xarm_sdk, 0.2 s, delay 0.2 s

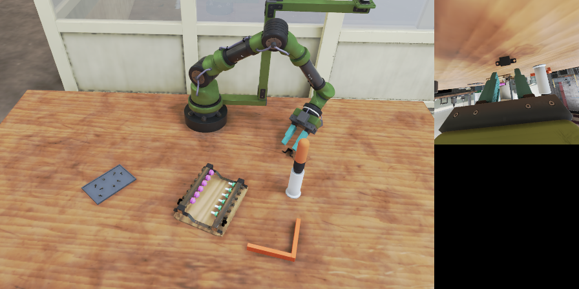R 179 311 43, 61 -52 -60, 64 76 0, 34. Camera 1109 109 884, -74 -4 -68, -6 100 0
arm.set_servo_cartesian([179.1, 311.1, 43.2, -179.6, 53.1, 140.2])
arm.set_gripper_position(311)

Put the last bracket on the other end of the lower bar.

arm.set_servo_cartesian([180.2, 310.2, 38.9, -179.6, 55.5, 140.1])
